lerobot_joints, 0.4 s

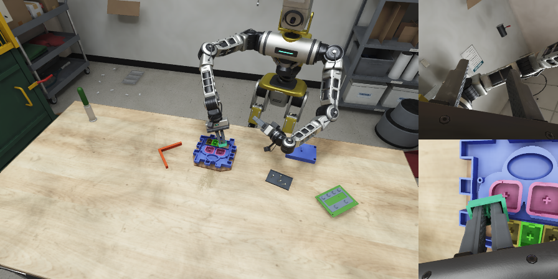R joints 94 29 -123 69 -57 42 0, 580 -139 89, 19 39 -90, 44 -86 -27, 8. L joints 46 16 -50 57 -45 91 41, 427 -14 166, -48 -88 4, 65 -33 68, 48. Torso joints 401. Base. Camera 1387 198 983, -63 -32 -71, -45 89 0
{"right_j1.pos": 94.1, "right_j2.pos": 29.3, "right_j3.pos": -122.6, "right_j4.pos": 69.4, "right_j5.pos": -56.7, "right_j6.pos": 41.6, "right_j7.pos": -0.1, "right_grip.pos": 8, "left_j1.pos": 46.1, "left_j2.pos": 16.0, "left_j3.pos": -50.0, "left_j4.pos": 56.7, "left_j5.pos": -45.3, "left_j6.pos": 90.9, "left_j7.pos": 41.4, "left_grip.pos": 43, "t1.pos": 401.0, "forward.pos": 0.0, "left.pos": 0.0, "turn_left.pos": 0.0}

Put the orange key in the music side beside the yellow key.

{"right_j1.pos": 93.9, "right_j2.pos": 24.2, "right_j3.pos": -122.6, "right_j4.pos": 65.9, "right_j5.pos": -63.8, "right_j6.pos": 49.8, "right_j7.pos": -21.3, "right_grip.pos": 0, "left_j1.pos": 46.1, "left_j2.pos": 16.1, "left_j3.pos": -49.9, "left_j4.pos": 56.8, "left_j5.pos": -45.3, "left_j6.pos": 90.9, "left_j7.pos": 41.4, "left_grip.pos": 43, "t1.pos": 400.8, "forward.pos": 0.0, "left.pos": 0.0, "turn_left.pos": 0.0}
